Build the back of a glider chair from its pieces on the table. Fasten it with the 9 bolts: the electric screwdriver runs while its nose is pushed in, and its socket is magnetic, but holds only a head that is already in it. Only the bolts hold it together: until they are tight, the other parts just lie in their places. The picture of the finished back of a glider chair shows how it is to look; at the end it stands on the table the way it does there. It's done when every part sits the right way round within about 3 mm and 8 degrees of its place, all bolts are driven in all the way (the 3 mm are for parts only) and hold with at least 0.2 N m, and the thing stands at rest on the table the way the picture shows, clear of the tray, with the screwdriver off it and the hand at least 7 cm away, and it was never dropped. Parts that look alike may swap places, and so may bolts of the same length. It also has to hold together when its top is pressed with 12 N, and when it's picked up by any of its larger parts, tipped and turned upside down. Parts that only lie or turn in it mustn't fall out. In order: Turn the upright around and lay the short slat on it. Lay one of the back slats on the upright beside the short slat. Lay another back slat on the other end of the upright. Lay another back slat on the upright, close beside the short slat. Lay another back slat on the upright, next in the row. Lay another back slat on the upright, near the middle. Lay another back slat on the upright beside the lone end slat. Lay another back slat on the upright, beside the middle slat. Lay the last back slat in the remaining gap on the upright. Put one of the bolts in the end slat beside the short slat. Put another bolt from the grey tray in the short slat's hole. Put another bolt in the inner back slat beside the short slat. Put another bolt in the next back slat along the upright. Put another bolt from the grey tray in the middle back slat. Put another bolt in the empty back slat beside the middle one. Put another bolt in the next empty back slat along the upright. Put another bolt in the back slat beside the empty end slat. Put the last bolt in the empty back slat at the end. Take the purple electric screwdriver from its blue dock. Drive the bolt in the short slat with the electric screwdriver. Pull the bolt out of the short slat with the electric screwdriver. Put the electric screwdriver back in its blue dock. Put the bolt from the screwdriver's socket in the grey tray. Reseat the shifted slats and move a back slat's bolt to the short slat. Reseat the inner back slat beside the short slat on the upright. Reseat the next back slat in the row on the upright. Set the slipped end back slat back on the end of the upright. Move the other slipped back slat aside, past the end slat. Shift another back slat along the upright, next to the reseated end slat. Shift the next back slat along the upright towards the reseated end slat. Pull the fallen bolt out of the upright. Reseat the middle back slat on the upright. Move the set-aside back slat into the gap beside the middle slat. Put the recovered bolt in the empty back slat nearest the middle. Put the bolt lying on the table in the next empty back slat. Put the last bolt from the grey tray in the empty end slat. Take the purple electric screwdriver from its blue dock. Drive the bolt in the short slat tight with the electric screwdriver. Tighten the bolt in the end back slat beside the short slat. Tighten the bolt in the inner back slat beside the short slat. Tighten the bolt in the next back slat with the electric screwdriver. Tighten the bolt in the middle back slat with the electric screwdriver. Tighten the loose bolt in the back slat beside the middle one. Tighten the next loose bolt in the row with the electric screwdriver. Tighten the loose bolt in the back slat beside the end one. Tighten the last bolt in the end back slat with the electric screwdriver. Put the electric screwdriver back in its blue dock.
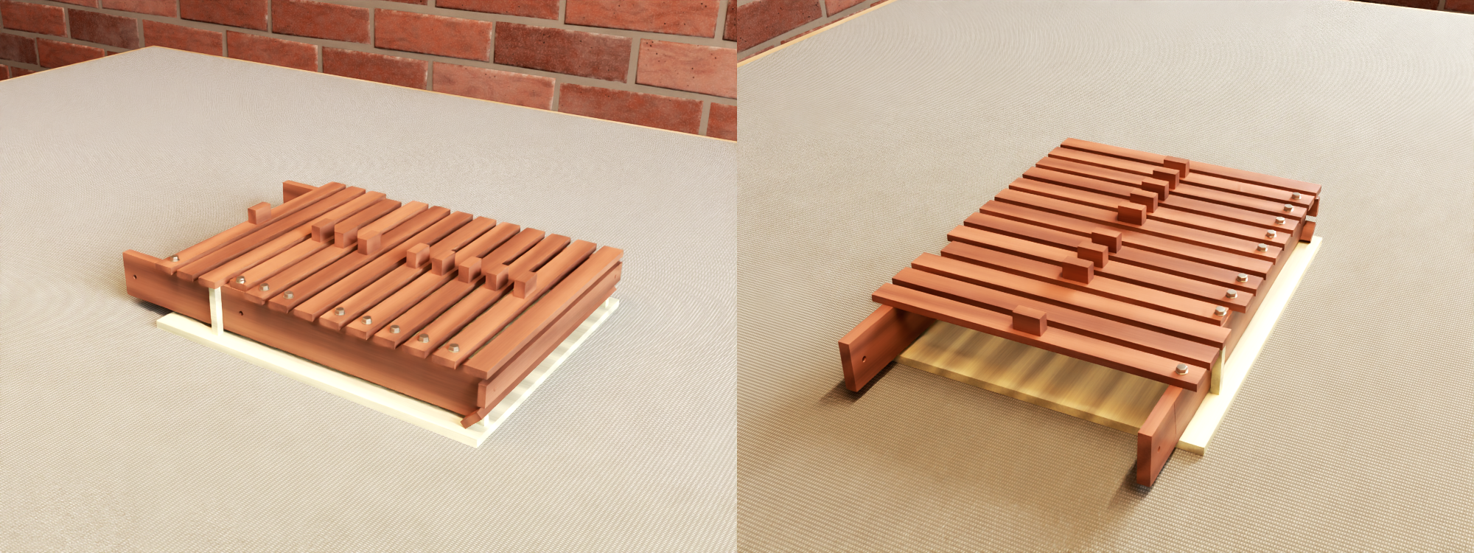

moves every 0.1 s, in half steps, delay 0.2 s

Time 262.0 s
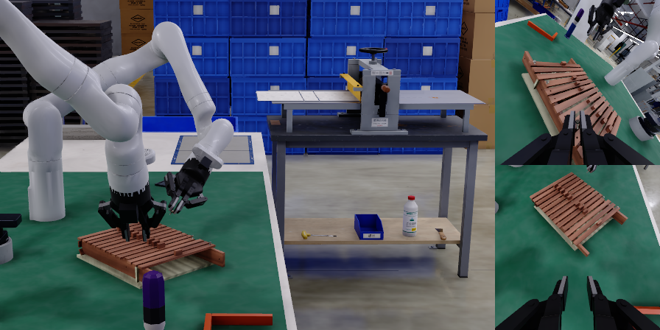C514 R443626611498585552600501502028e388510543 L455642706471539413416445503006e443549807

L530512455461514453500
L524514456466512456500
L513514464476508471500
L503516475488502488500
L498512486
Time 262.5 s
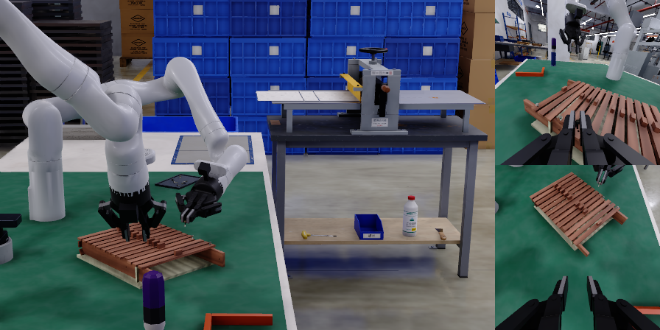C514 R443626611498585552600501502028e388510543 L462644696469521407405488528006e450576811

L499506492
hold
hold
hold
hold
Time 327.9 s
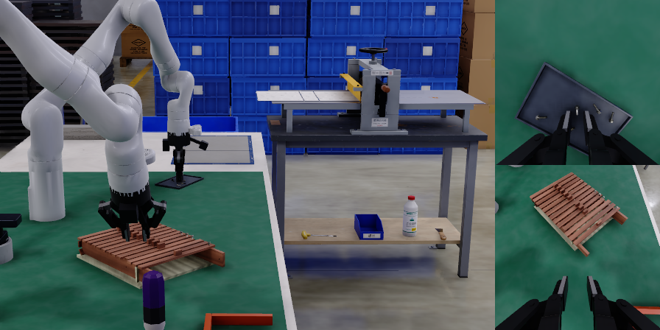C514 R443626611498585552600501502028e388510543 L444662855500600502505502400020e421523808

hold
hold
L506500501
L516498502
L522498501
L524500501
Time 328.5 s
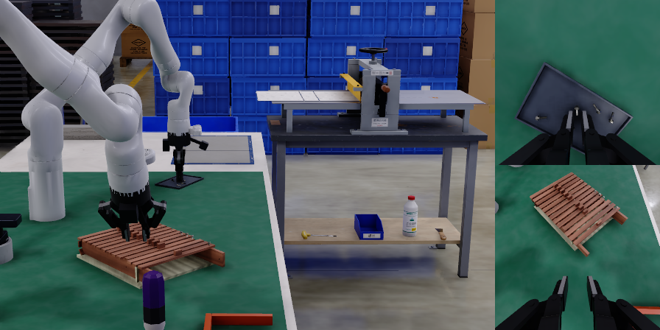C514 R443626611498585552600501502028e388510543 L444662855500600502505502400011e421523808

L518502501
L512500500
L504502501
hold
hold
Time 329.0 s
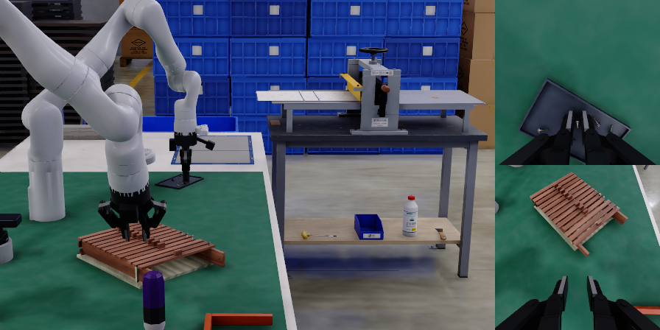C514 R443626611498585552600501502028e388510543 L449662855500600502504502400011e424525808

L500502502502500500494
L500502500500500500495
L500502500500500500489
L498502500
hold
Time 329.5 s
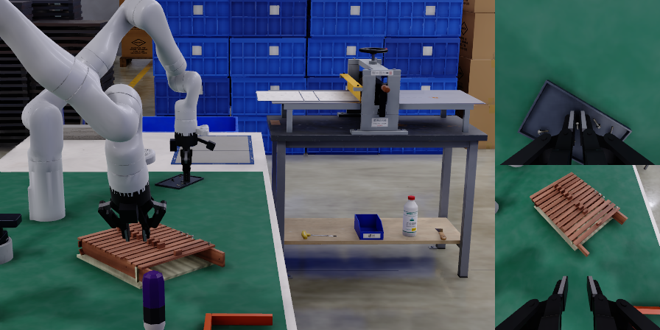C514 R443626611498585552600501502028e388510543 L450662855500600502504502400007e424525808

hold
hold
L500492500
L500482498
L502474500
L500478498
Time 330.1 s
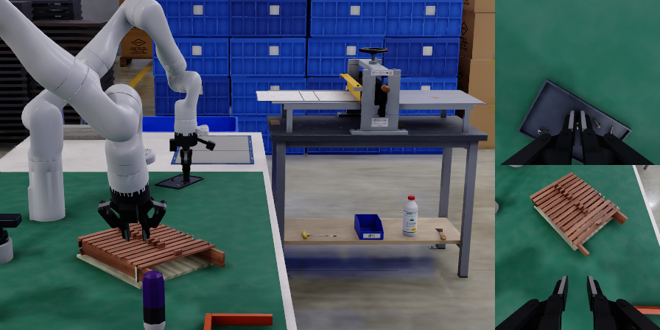C514 R443626611498585552600501502028e388510543 L449662855500600502504502400006e424525808

L500484498
L502486498
hold
hold
hold
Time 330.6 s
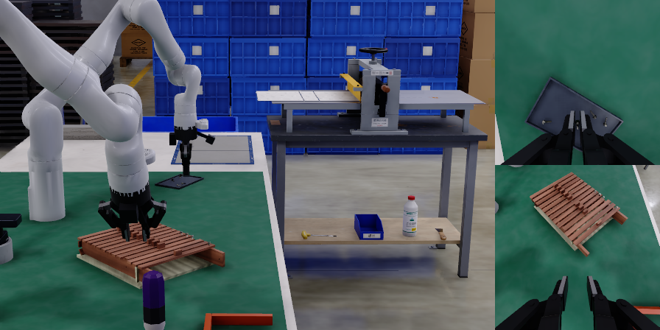C514 R443626611498585552600501502028e388510543 L450657855500600502504502400006e422522805

hold
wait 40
L500492500
L500474498
L506462485496506499500
L520466453488520500500
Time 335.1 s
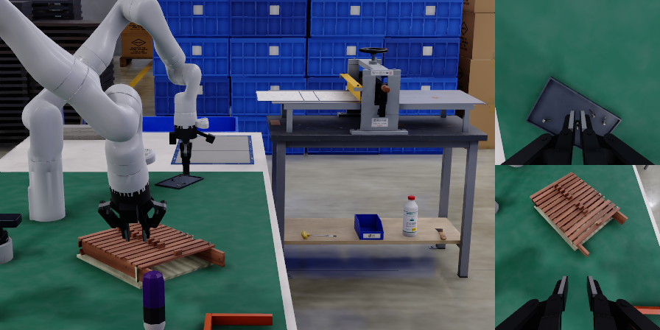C514 R443626611498585552600501502028e388510543 L450655854500600502504502400006e422522805

L525478420480530503500
L529482403478536501500
L526482399476536499500
L524482396473536498500e499496492
L521480392473536496500
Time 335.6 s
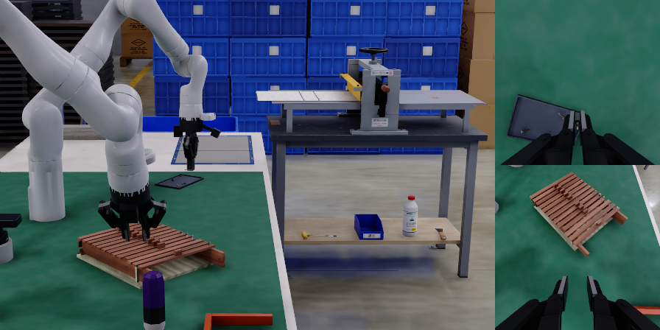C514 R443626612498585552600501502028e388510543 L455648837499599488481488402006e419518802

L519478390473536496500
L515478391473536496500
L515480391473534494500
L515484391471532492500
L511486393471532492500
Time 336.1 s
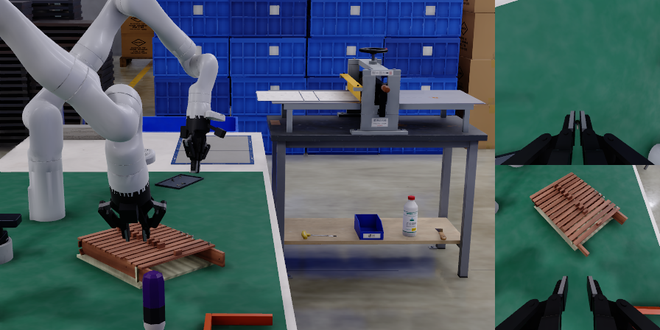C514 R443626611498585552600501502028e388510543 L460642808495594467450469419006e418516800

L507488394470532490500
L505490392470532490500
L501492391468530488500
L497494391468530486500e519520509
L496496396468528486500
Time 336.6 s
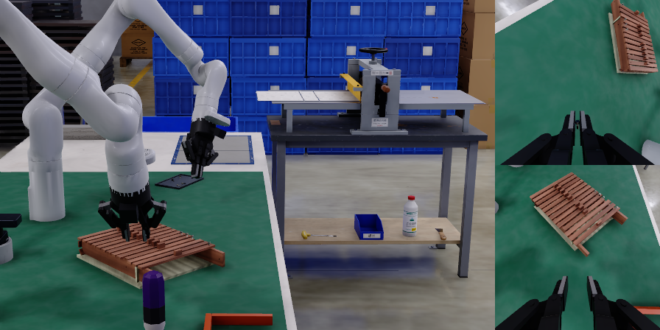C514 R443626611498585552600501502028e388510543 L463639780489583446426457448006e420518802

L493500394466528485500
L492500396465528483500
L490502396463528483500
L487506395461526481500
L483510393461524479500
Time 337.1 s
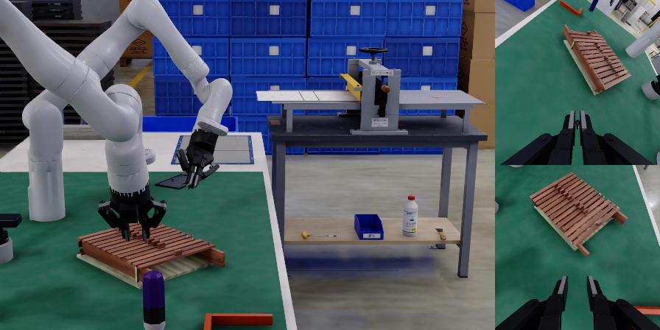C514 R443626611498585552600501502028e388510543 L461638754483568428412457481006e426525805

L481512394458522476500
L481514396456522474500e549590530
L484516399454520474500
L485516403454518474500
L486518415460514475500
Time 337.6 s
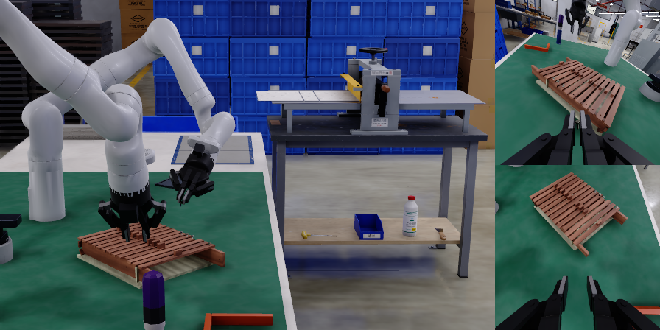C514 R443626611498585552600501502028e388510543 L457641725475542413404476516006e436544813

L487520433469508482500
L487520451480504489500
L490518469491502495500
L494512483
L497508492
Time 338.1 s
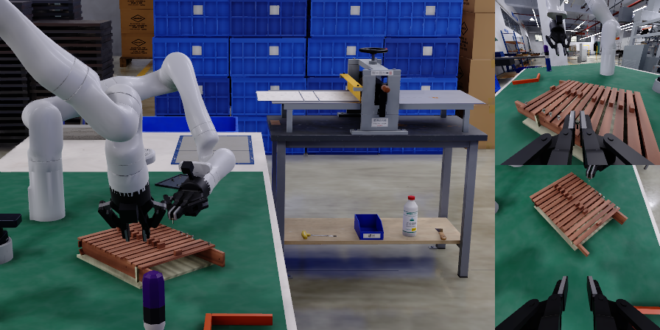C514 R443626611498585552600501502028e388510543 L453646704470517406405503531006e447570816

L499506496
L500502498
hold
hold
hold
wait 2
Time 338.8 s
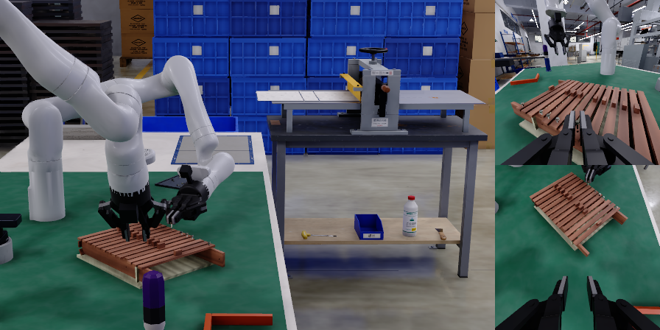C514 R443626611498585552600501502028e388510543 L453648702470517406405503531006e448572815

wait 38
L500504500
L500508500
L500508498
L500506498
hold
hold
L502500502
